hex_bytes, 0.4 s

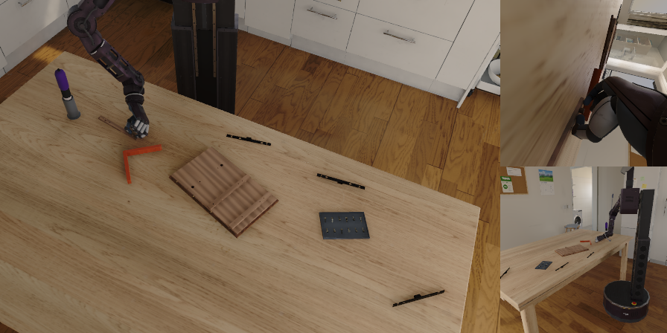R -354 1199 1060, -44 57 -69, 84 0 -54, 10, tips 14 23 90, 14 56 91, 5 37 62, -8 34 56, -18 33 50. Base. Camera 1208, 4 79 62, 100 -6 0

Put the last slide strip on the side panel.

800800800800800800F4880283E7F78047C77FE800800800800800800800800800800800800
